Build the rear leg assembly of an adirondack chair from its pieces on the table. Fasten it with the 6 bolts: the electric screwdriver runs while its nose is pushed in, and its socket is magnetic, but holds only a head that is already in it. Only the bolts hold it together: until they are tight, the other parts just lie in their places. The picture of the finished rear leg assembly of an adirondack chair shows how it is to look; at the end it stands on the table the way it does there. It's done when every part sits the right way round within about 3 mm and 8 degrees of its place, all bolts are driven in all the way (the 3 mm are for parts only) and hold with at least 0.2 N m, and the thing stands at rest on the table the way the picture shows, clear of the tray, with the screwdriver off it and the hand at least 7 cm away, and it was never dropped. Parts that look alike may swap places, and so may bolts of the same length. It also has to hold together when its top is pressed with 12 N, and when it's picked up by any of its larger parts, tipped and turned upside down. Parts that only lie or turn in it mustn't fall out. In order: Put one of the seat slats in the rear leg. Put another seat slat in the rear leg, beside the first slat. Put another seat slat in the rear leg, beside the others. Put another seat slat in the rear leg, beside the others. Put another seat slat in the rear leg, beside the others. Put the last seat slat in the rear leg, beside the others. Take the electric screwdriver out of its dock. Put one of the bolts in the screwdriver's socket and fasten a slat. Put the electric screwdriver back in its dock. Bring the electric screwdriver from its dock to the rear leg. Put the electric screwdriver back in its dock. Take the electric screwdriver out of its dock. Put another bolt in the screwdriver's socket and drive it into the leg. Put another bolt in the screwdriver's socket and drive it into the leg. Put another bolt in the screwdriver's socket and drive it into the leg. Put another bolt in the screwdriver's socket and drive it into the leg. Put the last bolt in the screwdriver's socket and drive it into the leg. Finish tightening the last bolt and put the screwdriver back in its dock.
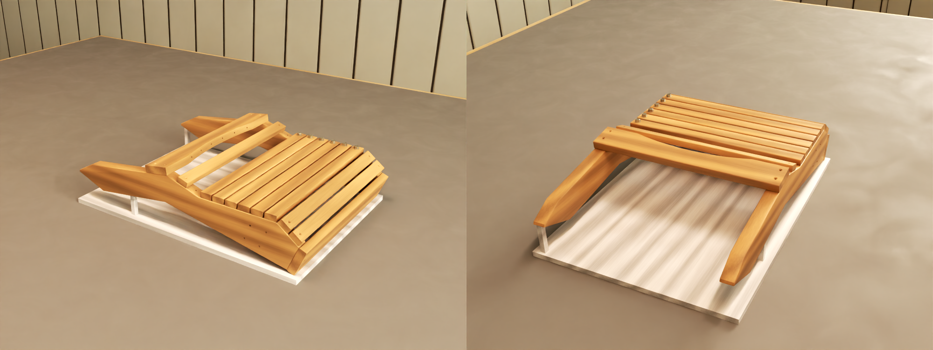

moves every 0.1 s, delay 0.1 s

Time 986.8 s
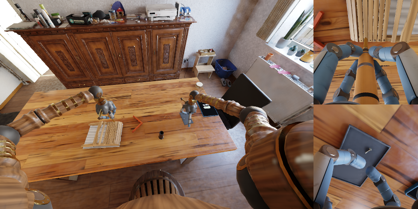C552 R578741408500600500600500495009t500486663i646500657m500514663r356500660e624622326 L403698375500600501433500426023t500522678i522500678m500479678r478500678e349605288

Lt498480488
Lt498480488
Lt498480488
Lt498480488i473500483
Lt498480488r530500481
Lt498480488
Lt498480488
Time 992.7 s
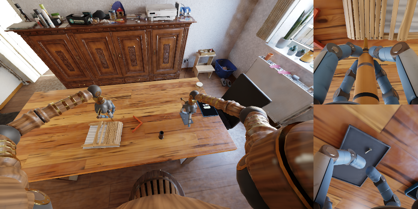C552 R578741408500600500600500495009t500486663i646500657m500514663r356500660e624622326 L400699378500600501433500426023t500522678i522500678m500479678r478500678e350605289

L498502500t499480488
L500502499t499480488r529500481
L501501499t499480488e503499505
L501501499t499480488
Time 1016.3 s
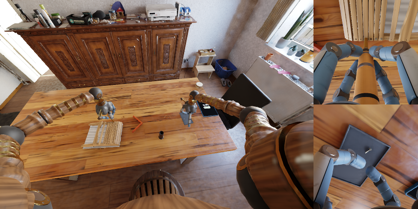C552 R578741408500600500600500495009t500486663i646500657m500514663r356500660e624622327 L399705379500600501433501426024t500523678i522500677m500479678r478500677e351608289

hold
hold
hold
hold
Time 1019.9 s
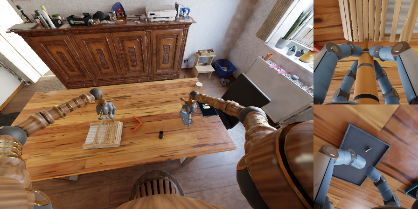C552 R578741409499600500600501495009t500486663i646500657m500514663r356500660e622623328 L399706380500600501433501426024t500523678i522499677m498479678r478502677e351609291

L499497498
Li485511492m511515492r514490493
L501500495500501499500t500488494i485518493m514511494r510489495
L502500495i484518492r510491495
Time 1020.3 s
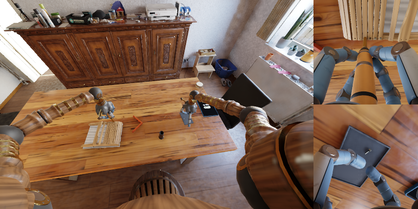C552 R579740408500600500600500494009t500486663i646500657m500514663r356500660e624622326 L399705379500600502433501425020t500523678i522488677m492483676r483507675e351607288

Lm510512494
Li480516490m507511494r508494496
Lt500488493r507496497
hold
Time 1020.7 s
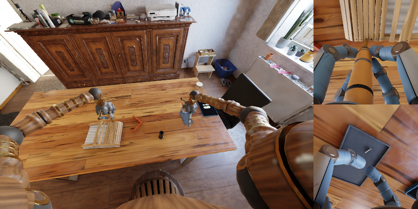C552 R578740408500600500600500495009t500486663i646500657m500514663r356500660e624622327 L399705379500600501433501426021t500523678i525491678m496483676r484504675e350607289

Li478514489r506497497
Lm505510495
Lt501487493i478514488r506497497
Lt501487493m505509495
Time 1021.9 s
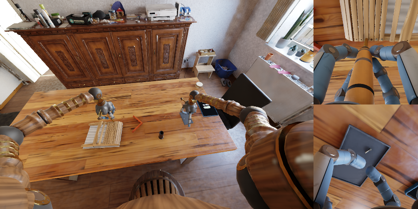C552 R578740408500600500600500495009t500486663i646500657m500514663r356500660e624622327 L399705379501600501433501426021t500524678i525492678m496483676r484505675e351607289

Lt502486493m504506497r503499499
Lt502486493
Lt502486492i477514487m504505497
Lt502486493r503499499
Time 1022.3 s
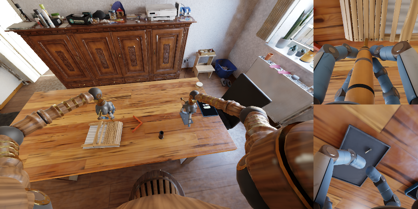C552 R578740408500600500600500495009t500486663i646500657m500514663r356500660e624622327 L399705379501600501433501426021t500524678i525492678m495483676r484506675e351607289

Lt502486493m505505498
Lt502486493r503500499
Lt502486492
Lt502486493
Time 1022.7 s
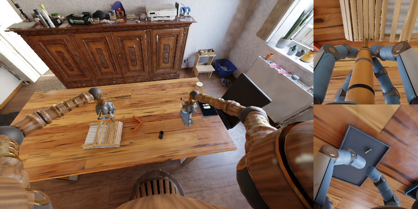C552 R578740408500600500600500495009t500486663i646500657m500514663r356500660e624622327 L399705379501600501433501426021t500524678i525492678m495483676r484506675e351607289

Lt502486493
Lt502486493
Lt502486492i477514487m505504498
Lt502486492
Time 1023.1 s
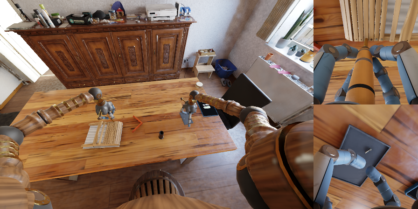C552 R578740408500600500600500495009t500486663i646500657m500514663r356500660e624622327 L399705379501600501433501426021t500524678i525492678m495483676r484506676e351607289

Lt502486492
Lt502486492
Lt502486492
Lt502486492
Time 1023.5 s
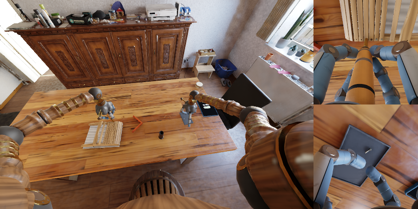C552 R578740408500600500600500495009t500486663i646500657m500514663r356500660e624622327 L399705379501600501433501426021t500524678i524492678m495483676r484506676e351607289

Lt502486492
Lt502486492
Lt502486492
Lt502486492
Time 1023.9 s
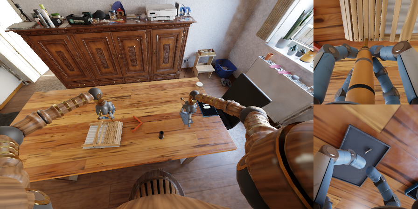C552 R578740408500600500600500495009t500486663i646500657m500514663r356500660e624622327 L399705379501600501433501426021t500524678i524492678m495483676r484506676e351607289

Lt502486493m505503499
Lt502486493
Lt502486493
Lt502486492
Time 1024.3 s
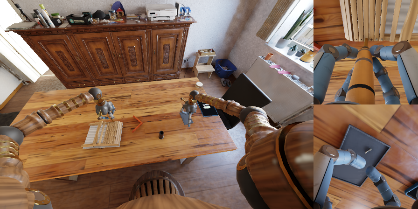C552 R578740408500600500600500495009t500486663i646500657m500514663r356500660e624622327 L399705379501600501433501426021t500524678i524492678m495483676r483506676e351607289

Lt502486492
Lt502486492
Lt502486493
Lt502486493
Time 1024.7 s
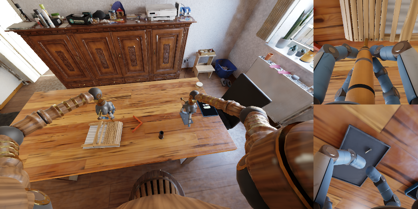C552 R578740408500600500600500495009t500486663i646500657m500514663r356500660e624622327 L399705379501600501433501426021t500524678i524492678m495483676r483506676e351607289

Lt502487494i478513489m505502500
L499501499t501489495i482513491m505499501r501498500
L499501500500500501500t501491495i484512492r499498500
L498500500501500502500t501492496i486512493m504499500r498498501
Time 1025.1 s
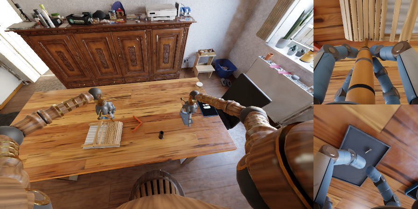C552 R578740408500600500600500495009t500486663i646500657m500514663r356500660e624622327 L399705379500600501433501426023t500524679i525492678m497482677r483506676e351607289

L498500500502500502500t501492496i487511494m502499500
L498500500t501493497i488511495
L498500500501500501500t501493497i489512496m499501499r503495498
Lt501493497
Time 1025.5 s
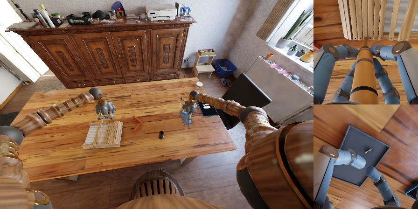C552 R578740408500600500600500495009t500486663i646500657m500514663r356500660e624622327 L399704379499600503433501426025t500525679i525493678m498481678r482503676e350607289

Lt501493497i490511496m502505497r500496500
L499501499t501493497i490510496r499499501
Lt501493497m502501500r499501501
Lt501493497m501500500r502500499
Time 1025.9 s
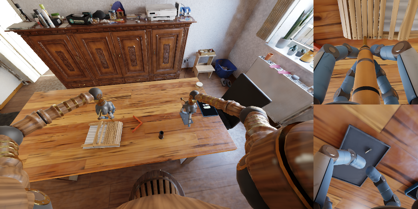C552 R578740408500600500600500495009t500486663i646500657m500514663r356500660e624622327 L399704379499600503433501426025t500526679i525493678m499482677r481500677e350607289

Lt501493497
Lt501493497m500501500
Lr500499500
hold
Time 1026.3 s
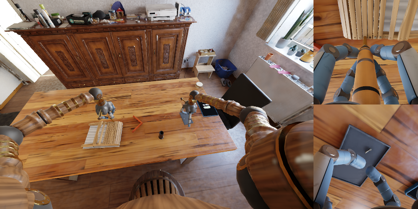C552 R578740408500600500600500495009t500486663i646500657m500514663r356500660e624622327 L399704379499600503433501426025t500526680i525493678m499481677r482500676e350607289

Lt501493496
Lt500496498i495504498
Lt500499500i499500500m500500499
Lt500501500i501500500m500499500r499500500
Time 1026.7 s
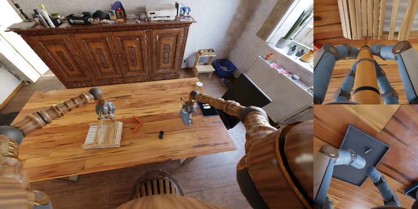C552 R578740408500600500600500495009t500486663i646500657m500514663r356500660e624622327 L399704380499600503433501426025t500526679i525493678m499482677r482500676e350607289

Lt500502500i502501500m500498500r498500500
L499501499t500502500i502501500m500497500r497500500
Lt500503500i503501500m500497500r496500500
Lt500503500i505504500m501492501r492500501
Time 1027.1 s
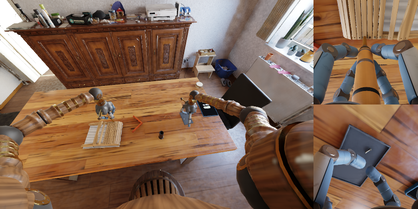C552 R578740408500600500600500495009t500486663i646500657m500514663r356500660e624622327 L399704379498600503433501426030t500529680i527492679m499479677r480500676e350607289

Lt500502499i505506500m501492501r492500502
Li502505500m501493501r493500502
Li500503500m501496501
Li499502500r497500501
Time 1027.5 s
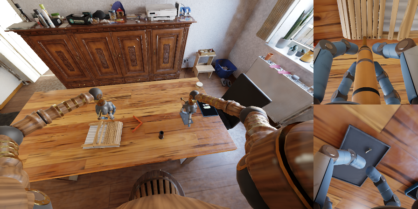C552 R578740408500600500600500495009t500486663i646500657m500514663r356500660e624622327 L399704379498600503433501426040t500531679i531498679m499471678r471500678e350607289

hold
hold
hold
L500500498499500500500m500499500
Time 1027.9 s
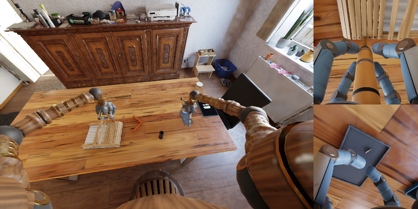C552 R578740408500600500600500495009t500486663i646500657m500514663r356500660e624622327 L399704379498600503433501426041t500531679i531500679m500470678r470500679e350607289

L501500498498500499500
L501501498498500498500
hold
hold
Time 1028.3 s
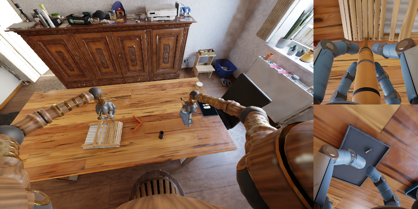C552 R578740408500600500600500495009t500486663i646500657m500514663r356500660e624622326 L399705379500600501433501426042t500531679i531500679m500469678r470500679e351607289

hold
Lt500495500i496500500m500504500r504500500
hold
Lt500495500i496500500m500504500r505500500
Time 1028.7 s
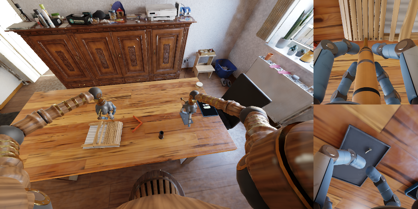C552 R578740408500600500600500495009t500486663i646500657m500514663r356500660e624622327 L399705379500600501433501426038t500529679i529500679m500471679r471500679e351607289

Lt500499500i495500500m500504500r505500500
Lm500504500r505500500
Li501500500m500504500r505500500
Li501500500m500505500r505500500
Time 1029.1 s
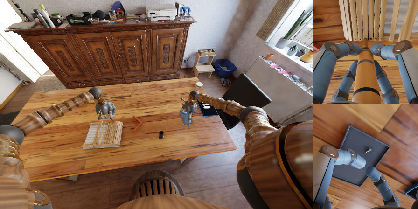C552 R578740408500600500600500495009t500486663i646500657m500514663r356500660e624622327 L399705379500600501433501426032t500527679i526500679m500476679r477500679e351607289

Lr505500500
Lm500505500r505500500
Lm500505500r501500499
Li498500500m500501500r502500499
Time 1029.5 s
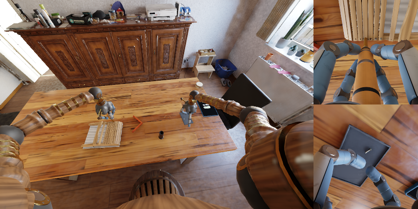C552 R578740408500600500600500495009t500486663i646500657m500514663r356500660e624622327 L399705379500600501433501426028t500527679i527500679m500480679r480500680e351607289

Lt500494497i491500496m500506496r509500495
Lt500489495i484500493m500513492r516500492
Lt500486493i480500489m500519489r521500488
Lm500518490
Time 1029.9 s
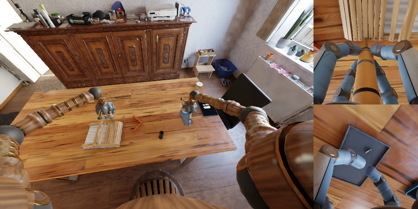C552 R578740408500600500600500495009t500486663i646500657m500514663r356500660e624622327 L399705379500600501433501426025t500526679i525500679m500482678r482499679e351607289

Li481501490r520501489
hold
hold
hold
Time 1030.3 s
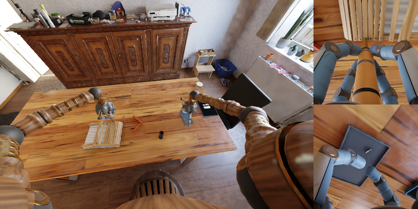C552 R578740408500600500600500495009t500486663i646500657m500514663r356500660e624622327 L399705379500600501433501426024t500525678i525500679m500482678r482500679e351607289

hold
hold
hold
hold
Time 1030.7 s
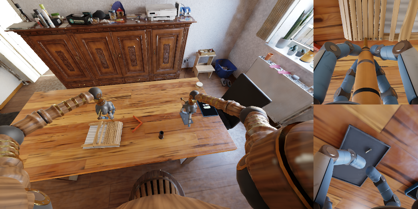C552 R578740408500600500600500495009t500486663i646500657m500514663r356500660e624622327 L399705379500600501433501426024t500525678i525500679m500482678r482500679e351607289

hold
hold
hold
hold
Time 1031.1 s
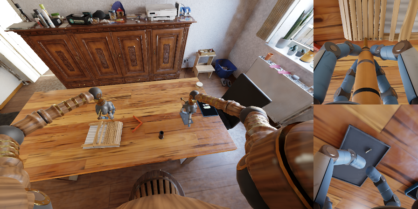C552 R578740408500600500600500495009t500486663i646500657m500514663r356500660e624622327 L399705379500600501433501426024t500525678i525500679m500482678r482500679e351607289

hold
hold
hold
hold
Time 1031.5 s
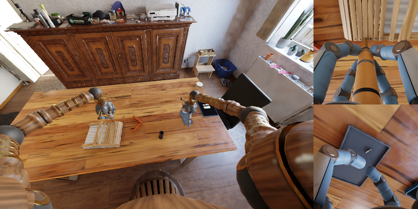C552 R578740408500600500600500495009t500486663i646500657m500514663r356500660e624622327 L399705379500600501433501426024t500525678i525500679m500482678r482500679e351607289

hold
hold
Li481502490
hold
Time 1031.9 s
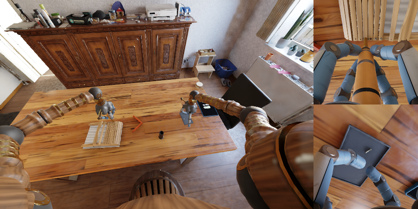C552 R578740408500600500600500495009t500486663i646500657m500514663r356500660e624622327 L399705379500600501433501426024t500526678i525500679m500482678r482500679e351607289

Lr519501489
hold
hold
hold
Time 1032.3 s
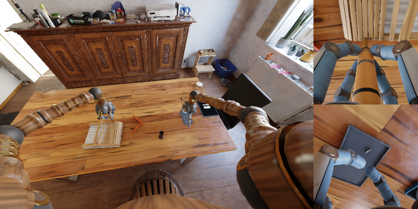C552 R578740408500600500600500495009t500486663i646500657m500514663r356500660e624622327 L399705379500600501433501426024t500526678i525500679m500482678r482500679e351607289

hold
hold
hold
hold
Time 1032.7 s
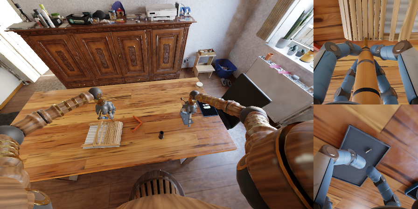C552 R578740408500600500600500495009t500486663i646500657m500514663r356500660e624622327 L399705379500600501433501426024t500526678i525500679m500482678r482500679e351607289

hold
hold
hold
hold
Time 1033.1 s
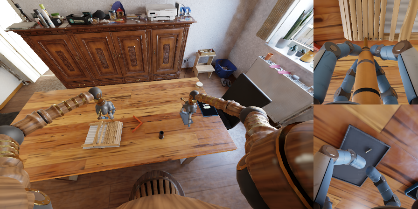C552 R578740408500600500600500495009t500486663i646500657m500514663r356500660e624622327 L399705379500600501433501426024t500526678i525500679m500482678r482500679e351607289

hold
Lr519502489
hold
hold
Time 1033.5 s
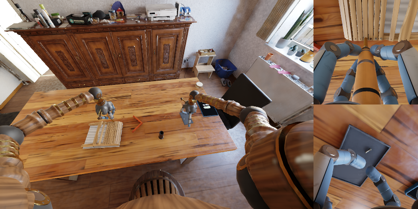C552 R578740408500600500600500495009t500486663i646500657m500514663r356500660e624622327 L399705379500600501433501426024t500526678i525500679m500482678r482500679e351607289

hold
hold
hold
hold
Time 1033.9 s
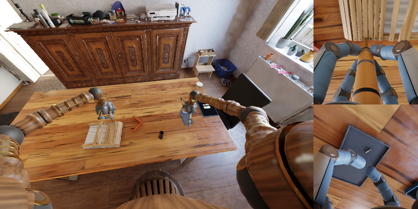C552 R578740408500600500600500495009t500486663i646500657m500514663r356500660e624622327 L399705379500600501433501426024t500526678i525500679m500482678r482500679e351607289

hold
hold
hold
Lm500517490
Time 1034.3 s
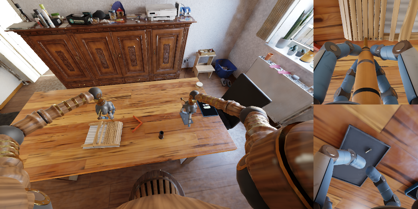C552 R578740408500600500600500495009t500486663i646500657m500514663r356500660e624622327 L399705379500600501433501426024t500526678i525500679m500482678r482500679e351607289

Li481502490
hold
hold
hold
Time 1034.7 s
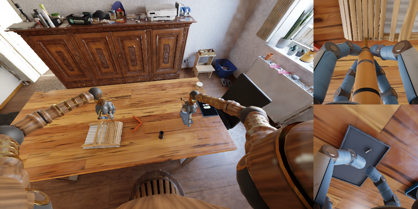C552 R578740408500600500600500495009t500486663i646500657m500514663r356500660e624622327 L399705379500600501433501426024t500526678i525500679m500482678r482500679e351607289

hold
hold
hold
hold
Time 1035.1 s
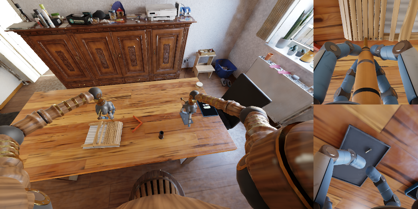C552 R578740408500600500600500495009t500486663i646500657m500514663r356500660e624622327 L399705379500600501433501426024t500526678i525500679m500482678r482500679e351607289

hold
hold
hold
hold
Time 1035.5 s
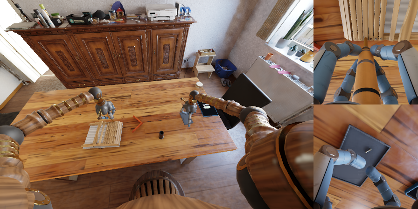C552 R578740408500600500600500495009t500486663i646500657m500514663r356500660e624622327 L399705379500600501433501426024t500526678i525500679m500482678r482500679e351607289

hold
Li481503490
hold
hold
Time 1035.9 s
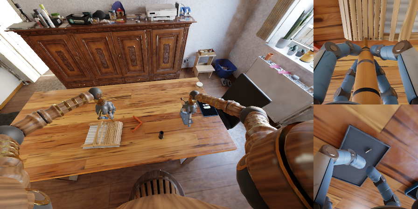C552 R578740408500600500600500495009t500486663i646500657m500514663r356500660e624622327 L399705379500600501433501426024t500526678i525500679m500482678r482500679e351607289

hold
hold
hold
hold
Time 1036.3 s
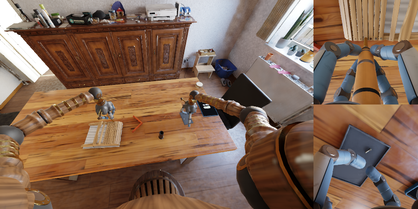C552 R578740408500600500600500495009t500486663i646500657m500514663r356500660e624622327 L399705379500600501433501426024t500526678i525500679m500482678r482500679e351607289

hold
hold
hold
hold
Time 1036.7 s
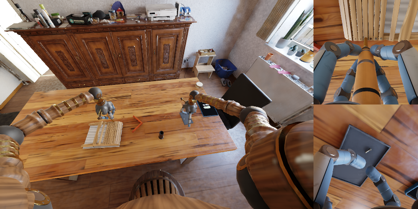C552 R578740408500600500600500495009t500486663i646500657m500514663r356500660e624622327 L399705379500600501433501426024t500526678i525500679m500482678r482500679e351607289

hold
hold
hold
hold
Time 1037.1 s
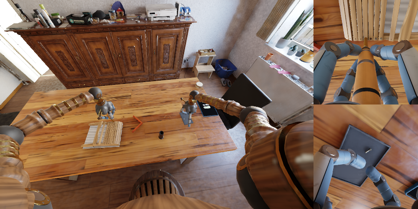C552 R578740408500600500600500495009t500486663i646500657m500514663r356500660e624622327 L399705379500600501433501426024t500526678i525500679m500482678r482500679e351607289

hold
hold
hold
hold
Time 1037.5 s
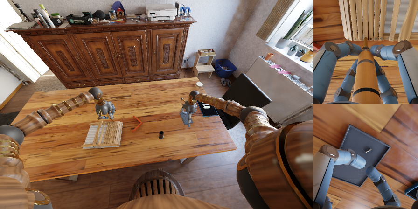C552 R578740408500600500600500495009t500486663i646500657m500514663r356500660e624622327 L399705379500600501433501426024t500526678i525500679m500482678r482500679e351607289

hold
hold
hold
hold
